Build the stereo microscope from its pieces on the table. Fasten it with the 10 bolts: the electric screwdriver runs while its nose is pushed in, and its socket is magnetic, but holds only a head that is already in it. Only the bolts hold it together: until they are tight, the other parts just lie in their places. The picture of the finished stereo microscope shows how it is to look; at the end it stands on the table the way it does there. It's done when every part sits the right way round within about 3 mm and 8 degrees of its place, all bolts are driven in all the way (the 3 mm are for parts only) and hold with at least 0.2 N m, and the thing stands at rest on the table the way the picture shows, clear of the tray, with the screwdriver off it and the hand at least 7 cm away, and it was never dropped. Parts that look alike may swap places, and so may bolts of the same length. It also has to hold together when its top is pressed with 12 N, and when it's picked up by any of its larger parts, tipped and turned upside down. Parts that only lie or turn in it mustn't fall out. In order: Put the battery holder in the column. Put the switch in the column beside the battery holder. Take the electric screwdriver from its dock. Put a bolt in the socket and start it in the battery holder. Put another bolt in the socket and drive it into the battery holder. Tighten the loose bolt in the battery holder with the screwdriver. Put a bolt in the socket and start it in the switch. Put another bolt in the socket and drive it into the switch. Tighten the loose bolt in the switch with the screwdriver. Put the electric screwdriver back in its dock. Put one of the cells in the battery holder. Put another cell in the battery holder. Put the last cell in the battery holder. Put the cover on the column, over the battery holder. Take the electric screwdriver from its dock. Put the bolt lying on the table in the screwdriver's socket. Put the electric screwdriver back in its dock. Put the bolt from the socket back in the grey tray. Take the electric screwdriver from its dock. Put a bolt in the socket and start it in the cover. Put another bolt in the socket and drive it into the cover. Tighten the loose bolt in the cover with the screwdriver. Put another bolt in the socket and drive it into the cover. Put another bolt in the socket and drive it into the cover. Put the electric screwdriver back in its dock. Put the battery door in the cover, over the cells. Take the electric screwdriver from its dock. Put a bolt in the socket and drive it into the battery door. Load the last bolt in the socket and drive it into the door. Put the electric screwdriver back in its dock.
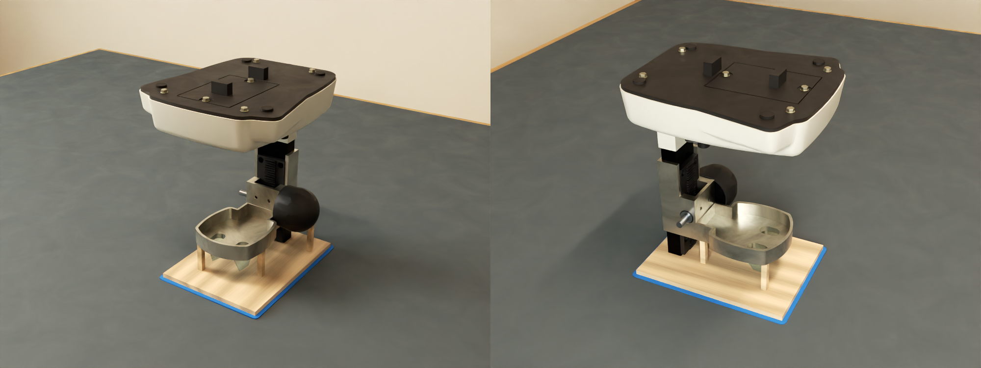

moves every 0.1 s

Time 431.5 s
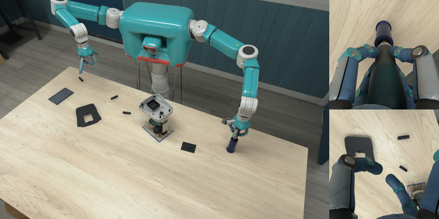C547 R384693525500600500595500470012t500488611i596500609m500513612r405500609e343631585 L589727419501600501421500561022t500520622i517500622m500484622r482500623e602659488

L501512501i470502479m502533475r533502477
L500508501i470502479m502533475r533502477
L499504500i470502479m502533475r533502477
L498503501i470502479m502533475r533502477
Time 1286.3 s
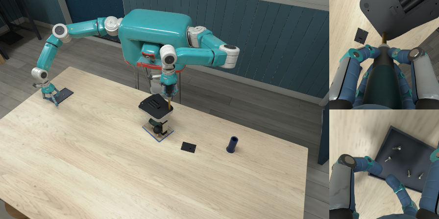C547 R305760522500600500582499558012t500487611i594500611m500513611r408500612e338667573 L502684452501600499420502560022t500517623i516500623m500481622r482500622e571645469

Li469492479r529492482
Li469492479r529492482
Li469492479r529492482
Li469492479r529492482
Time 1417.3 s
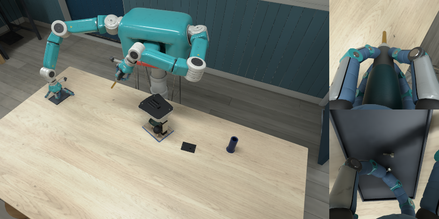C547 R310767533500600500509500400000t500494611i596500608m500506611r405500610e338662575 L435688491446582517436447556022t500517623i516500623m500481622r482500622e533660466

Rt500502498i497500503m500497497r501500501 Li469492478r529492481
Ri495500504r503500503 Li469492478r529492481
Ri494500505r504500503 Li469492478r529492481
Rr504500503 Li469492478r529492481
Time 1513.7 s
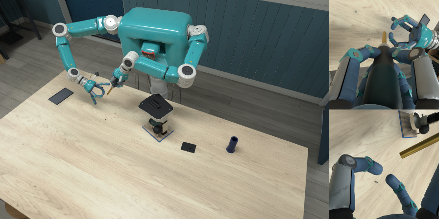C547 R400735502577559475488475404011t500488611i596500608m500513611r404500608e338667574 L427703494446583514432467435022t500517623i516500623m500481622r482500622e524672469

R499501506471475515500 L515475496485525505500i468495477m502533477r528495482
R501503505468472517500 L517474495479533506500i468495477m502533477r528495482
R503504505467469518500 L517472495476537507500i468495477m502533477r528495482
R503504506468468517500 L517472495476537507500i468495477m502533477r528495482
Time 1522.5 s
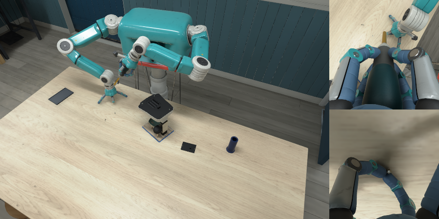C547 R406768522499600500532500405000t500495611i596500608m500507611r404500608e349677546 L441679489445582516436446555022t500517623i516500623m500481622r482500622e538658465

Rt500501498i499500501m500497497r503500503 Li468495477m502533477r528495482
Ri497500503r505500504 Li468495477m502533477r528495482
Rt500502499i496500503m500497498r505500504 Li468495477m502533477r528495482
Ri495500504m500497499r505500504 Li468495477m502533477r528495482
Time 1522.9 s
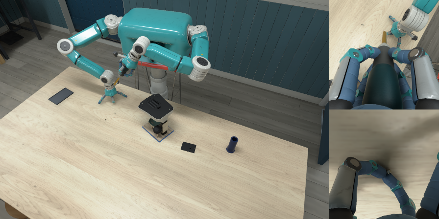C547 R406769522499600500532500405000t500494609i595500610m500506609r406500611e349677546 L441679489445582516436446555022t500517623i516500623m500481622r482500622e538658465

Ri495500504r505500504 Li468495477m502533477r528495482
Rr505500504 Li468495477m502533477r528495482
Ri495500504r505500504 Li468495477m502533477r528495482
Rr505500504 Li468495477m502533477r528495482
Ri495500504 Li468495477m502533477r528495482
Li468495477m502533477r528495482
Li468495477m502533477r528495482
Li468495477m502533477r528495482
Li468495477m502533477r528495482
Ri496500503r504500503 Li468495477m502533477r528495482
Rt500501500i498500502m500499500r502500502 Li468495477m502533477r528495482
Rt500499500i500500501m500501500r501500500 Li468495477m502533477r528495482
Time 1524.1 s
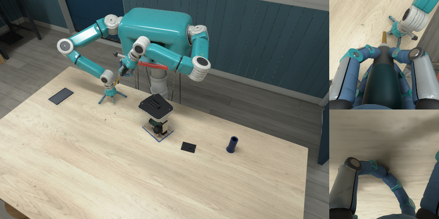C547 R406769522499600500532500405000t500494610i594500611m500506610r407500612e349677546 L441679489445582516436446555022t500517623i516500623m500481622r482500622e538658465

Rt500498500m500502500r501500500 Li468495477m502533477r528495482
Rt500496500m500503500r501500500 Li468495477m502533477r528495482
Rt500495500i496500503m500505500r501500501 Li468495477m502533477r528495482
Rr502500502 Li468495477m502533477r528495482
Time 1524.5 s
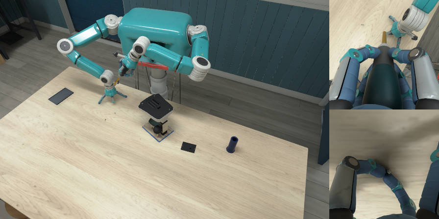C547 R406769522500600500532500405003t500492609i594500611m500508609r407500610e349677546 L441679489445582516436446555022t500517623i516500623m500481622r482500622e538658465

Rt500496501i496500503m500504501 Li468495477m502533477r528495482
R500500501t500498501i501500499m500501501r502500502 Li468495477m502533477r528495482
Rt500500501 Li468495477m502533477r528495482
Ri501500498 Li468495477m502533477r528495482
Ri501500498 Li468495477m502533477r528495482
Ri501500498 Li468495477m502533477r528495482
Ri501500497r503500502 Li468495477m502533477r528495482
Ri501500497 Li468495477m502533477r528495482
Ri501500497r503500502 Li468495477m502533477r528495482
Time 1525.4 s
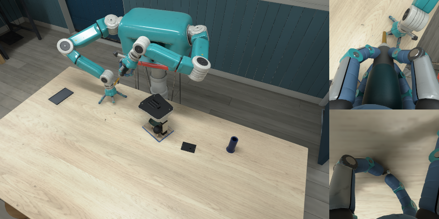C547 R406769522500600500532500405008t500489610i593500611m500511610r407500611e349677546 L441679489445582516436446555022t500517623i516500623m500481622r482500622e538658465

Ri501500497r503500503 Li468495477m502533477r528495482
R500499501i501500496r502500502 Li468495477m502533476r528495482
R500498501i501500496 Li468495477m502533476r528495482
Ri502500495r503500503 Li468495477m502533477r528495482
R500499501i503500494r502500502 Li468495477m502533477r528495482
R499500501i504500493r501500501 Li468495477m502533477r528495482
R499501501i505500493r501500501 Li468495477m502533477r528495482
Ri505500492 Li468495477m502533476r528495482
R500501501i502500495r501500501 Li468495477m502533476r528495482
Rt500499500i500500499 Li468495477m502533477r528495482
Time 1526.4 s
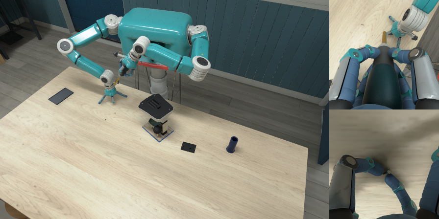C547 R406769522499600500532500405008t500489610i595500609m500511610r408500612e349677546 L441679489445582516436446555022t500517623i516500623m500481622r482500622e538658465

Ri498500501 Li468495477m502533477r528495482
Rt500502501i501500499m500498501r497500497 Li468495477m502533477r528495482
Rt500503501m500497501r496500497 Li468495477m502533477r528495482
Rt500503501m500497501 Li468495477m502533476r528495482
Rt500504501m500496501 Li468495477m502533476r528495482
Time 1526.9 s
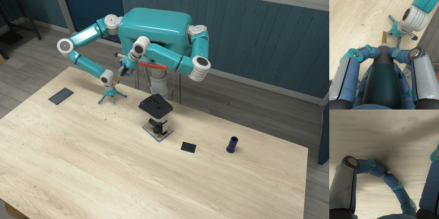C547 R406768522500600500532500405004t500492610i594500610m500509610r405500610e349677546 L441679489445582516436446555022t500517623i516500623m500481622r482500622e538658465

Rt500504501m500496501 Li468495477m502533477r528495482
Rt500504501m500496501 Li468495477m502533477r528495482
Rt500503501m500496501 Li468495477m502533477r528495482
Rt500501499m500498498 Li468495477m502533476r528495482
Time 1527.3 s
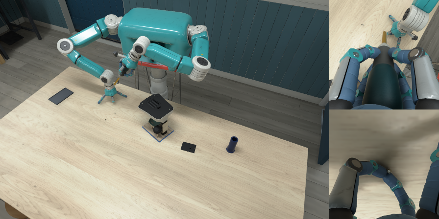C547 R406768522500600500532500405000t500495611i594500610m500506611r404500609e349677546 L441679489445582516436446555022t500517623i516500623m500481622r482500622e538658465

Rt500501498i499500501m500496497r504500503 Li468495477m502533476r528495482
Ri497500502r505500504 Li468495477m502533477r528495482
Ri496500503m500497498r505500504 Li468495477m502533477r528495482
Rr505500504 Li468495477m502533477r528495482
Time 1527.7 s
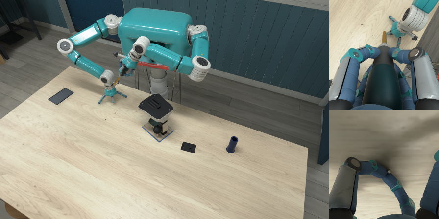C547 R406769522500600500532500405000t500495610i594500611m500506610r407500611e349677546 L441679489445582516436446555022t500517623i516500623m500481622r482500622e538658465

Ri495500504r505500504 Li468495477m502533476r528495481
Rr505500504 Li468495477m502533476r528495481
Rr505500504 Li468495477m502533477r528495482
Li468495477m502533477r528495482
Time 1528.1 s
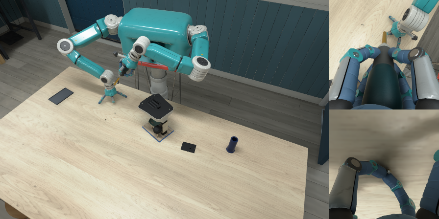C547 R406769522500600500532500405000t500495610i594500611m500506610r407500612e349677546 L441679489445582516436446555022t500517623i516500623m500481622r482500622e538658465

Ri495500504 Li468495477m502533476r528495482
Li468495477m502533476r528495482
Rr505500504 Li468495477m502533476r528495482
Li468495477m502533477r528495482
Li468495477m502533477r528495482
Rr504500503 Li468495477m502533476r528495482
Li468495477m502533476r528495482
Li468495477m502533476r528495482
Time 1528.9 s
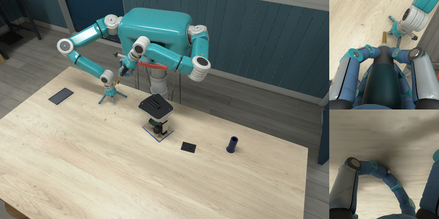C547 R406769522500600500532500405000t500495610i594500611m500506610r407500612e349677546 L441679489445582516436446555022t500517623i516500623m500481622r482500622e538658465

Li468495477m502533477r528495482
Li468495477m502533477r528495482
Rr505500504 Li468495477m502533476r528495482
Li468496477m502533476r528495482
Rr504500503 Li468496477m502533476r528495482
Li468496477m502533476r528495482
Lt501477486i468496477m502533477r528495482
Li468496477m502533477r528495482
Li468496477m502533476r528495482
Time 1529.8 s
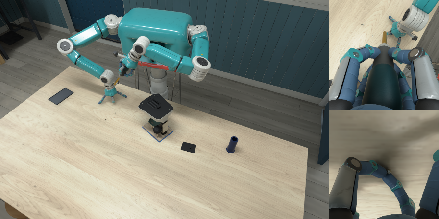C547 R406769522499600500532500405000t500495610i594500611m500506610r408500613e349677546 L441679489445582516436446555022t500517623i516500623m500481622r482500622e538658465

Li468496477m502533477r528495482
Li468496477m502533477r528495482
Li468496477m502533477r528495482
Li468496477m502533476r528495482
Li468496477m502533476r528495482
Li468496477m502533477r528495482
Li468496477m502533477r528495482
Li468496477m502533477r528495482
Li468496477m502533476r528495482
Li468496477m502533476r528495482
Li468496477m502533477r528495482
Li468496477m502533477r528495482
Li468496477m502533477r528495482
Rt500503498m500495497 Li468496477m502533476r528495482
Rt500506495m500491493 Li468496477m502533476r528495482
R499500502t500508493m500487490r504500503 Li468496477m502533477r528495482
R499498502t500508494r505500504 Li468496477m502533477r528495482
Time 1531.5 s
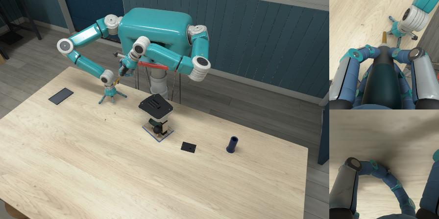C547 R406768522499600500532500405000t500495610i593500611m500506610r409500613e349677546 L441679489445582516436446555022t500517623i516500623m500481622r482500622e538658465

R500495502r506500504 Li468496477m502533477r528495482
R500491502i495500504r505500504 Li468496477m502533476r528495482
R501488501i495500504 Li468496477m502533476r528495482
R501488501i494500504r504500503 Li468496477m502533477r528495482
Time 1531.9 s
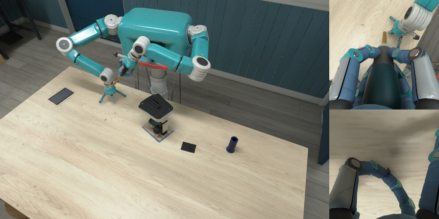C547 R406766523499600500532500405000t500495610i589500615m500506610r414500617e349675547 L441679489445582516436446555022t500517623i516500623m500481622r482500622e538658465

R501490501i496500503r502500501 Li468496477m502533477r528495482
Li468496477m502533477r528495482
Ri498500501 Li468496476m502533476r528495482
R500498501i499500500 Li468496476m502533476r528495482
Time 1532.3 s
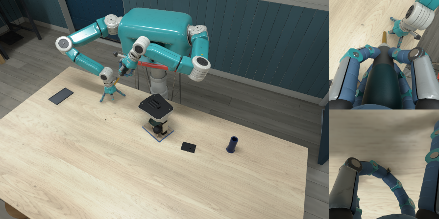C547 R406764523499600500532500405000t500495610i584500618m500506610r419500620e348674547 L441679489445582516436446555022t500517623i516500623m500481622r482500622e538658465

Li468496477m502533477r528495482
Ri498500501 Li468496477m502533477r528495482
Ri495500503 Li468496477m502533477r528495482
Li468496476m502533476r528495482
Li468496476m502533476r528495482
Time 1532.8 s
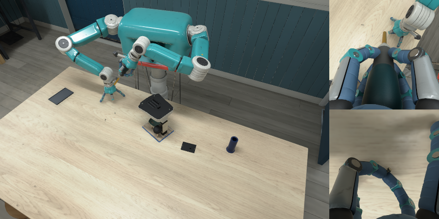C547 R406763523500600500532500405000t500495610i580500620m500506610r420500621e348674547 L441679489445582516436446555022t500517623i516500623m500481622r482500622e538658465

Li468496476m502533476r528495482
Li468496477m502533477r528495482
Li468496477m502533477r528495482
Li468496476m502533476r528495482
Rm500487489 Li468496476m502533476r528495482
Li468496476m502533476r528495482
Li468496477m502533477r528495482
Li468496477m502533477r528495482
Li468496476m502533476r528495482
Li468496476m502533476r528495482
Li468496476m502533476r528495482
Li468496476m502533476r528495482
Li468496476m502533476r528495482
Li468496476m502533476r528495482
Li468496476m502533476r528495482
Li468496476m502533476r528495482
Li468496476m502533476r528495482
Li468496476m502533476r528495482
Li468496476m502533476r528495482
Li468496476m502533476r528495482
Li468496476m502533476r528495482
Li468496476m502533476r528495482
Li468496476m502533476r528495482
Li468496476m502533476r528495482
Li468496476m502533476r528495482
R501494500500503499500 Li468496476m502533476r528495482
R501489500499507499500 Li468496476m502533476r528495482
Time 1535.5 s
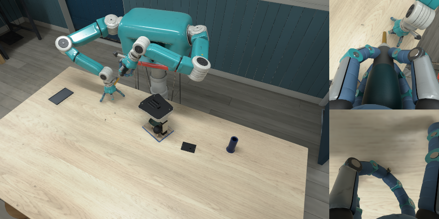C547 R406762523500600500529500404000t500495610i578500621m500506610r420500621e348674547 L441679488445582516436446555022t500517623i516500623m500481622r482500622e538658465

R501488498499520497500 Li468496476m502533476r528495482
R500490497500535495500 Li468496476m502533476r528495482
R499492496501543493500 Li468496476m502533476r528495482
R498492495501546493500e493501516 Li468496476m502533476r528495482
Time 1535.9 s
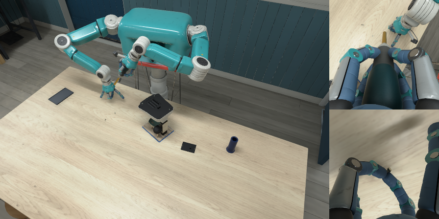C547 R406759521508600498477500403000t500495610i578500621m500506610r420500621e345674552 L441679489445582516436446555022t500517623i516500623m500481622r482500622e538658465

R498492495502548493500 Li468496476m502533476r528495482
R499493496503547492500 Li468496476m502533476r528495482
R498493496504547491500 Li468496476m502533476r528495482
R498493496506547491500 Li468496476m502533476r528495482
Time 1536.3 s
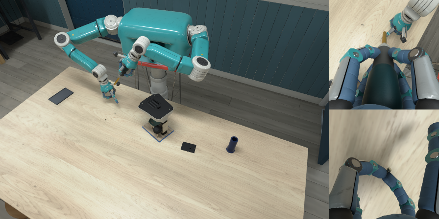C547 R405756518517598495420511442000t500495610i578500621m500506610r420500621e343675560 L441679489445582516436446555022t500517623i516500623m500481622r482500622e538658465

R499492495507547491500 Li468496476m502533476r528495482
R500491495508547491500e497499511 Li468496476m502533476r528495482
R499491495509546490500 Li468496476m502533476r528495482
R499491495510546490500 Li468496476m502533476r528495482
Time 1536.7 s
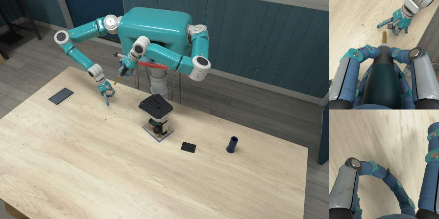C547 R405753516527596492404527509000t500495610i578500621m500506610r420500620e341675565 L441679488445582516436446555022t500517623i516500623m500481622r482500622e538658465

R499492496511545490500 Li468496476m502533476r528495482
R498491496512545489500 Li468496476m502533476r528495482
R498491496514545488500e497498509 Li468496476m502533476r528495482
R499492496515544488500 Li468496476m502533476r528495482
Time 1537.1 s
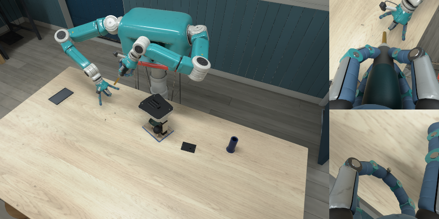C547 R405750514536593489438532571000t500495610i578500621m500506610r420500620e340675570 L441679489445582516436446555022t500517623i516500623m500481622r482500622e538658465

R499492496516544488500 Li468496476m502533476r528495482
R499492495517543488500 Li468496476m502533476r528495482
R500493495518542488500 Li468496476m502533476r528495482
R500493496519542487500 Li468496476m502533476r528495482
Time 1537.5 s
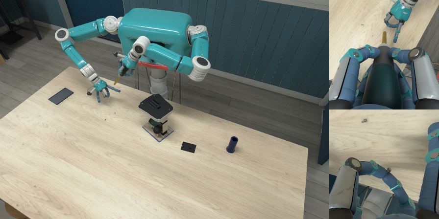C547 R405747511545588487500515599000t500495610i578500621m500506610r420500620e339676573 L441679489445582516436446555022t500517623i516500623m500481622r482500622e538658465

R499493496520542487500 Li468496476m502533476r528495482
R500494496521541487500e500497504 Li468496476m502533476r528495482
R500493495522540486500 Li468496476m502533476r528495482
R500494496523540486500 Li468496476m502533476r528495482
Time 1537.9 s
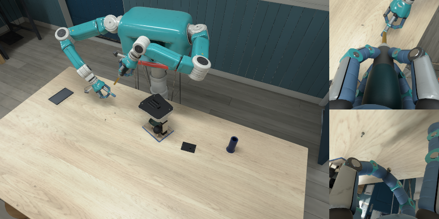C547 R405745509554583484557478580000t500495610i578500621m500506610r420500620e339675575 L441679488445582516436446555022t500517623i516500623m500481622r482500622e538657465

R499495497524539485500 Li468496476m502533476r528496482
R498493496525539485500 Li468496476m502533476r528496482
R499493495526538485500 Li468496476m502533476r528496482
R500494495526537485500 Li468496476m502533476r528496482
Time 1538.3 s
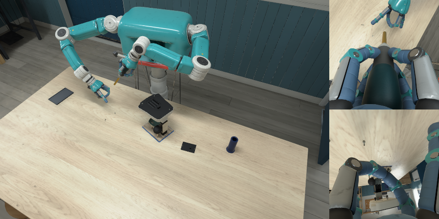C547 R404743507562576481579442522000t500495610i578500621m500506610r420500620e339675576 L441679489445582516436446555022t500517623i516500623m500481622r482500622e538658465

R499494495528536484500 Li468496476m502533476r528496482
R498493495529535484500m500487488 Li468496476m502533476r528496482
R500493495529534484500 Li468496476m502533476r528496482
R501495495530533483500 Li468496476m502533476r528496482
